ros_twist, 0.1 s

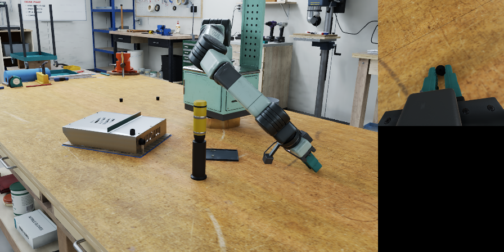R 129 557 779, -67 24 -71, 34 94 0, 17. Camera 1094 1133 1217, -61 -74 -29, -78 63 1

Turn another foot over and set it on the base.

twist: {linear: {x: -0.003, y: -0.001, z: 0.062}, angular: {x: -0.05, y: -0.19, z: 0.00}}
gripper: {position: 0.000}
